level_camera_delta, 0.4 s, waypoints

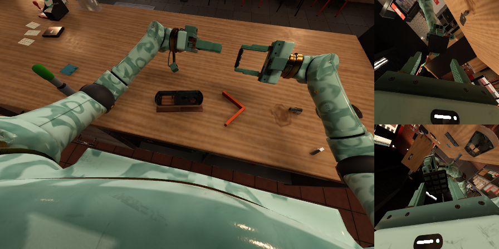R 174 276 356, -95 6 31, -14 79 -59, 53. L 98 265 391, 95 -2 -30, 25 60 76, 74. Base. Camera 506, 0 91 41, 100 0 0

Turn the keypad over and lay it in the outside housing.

R490497506502500503490 L515500496500500500503
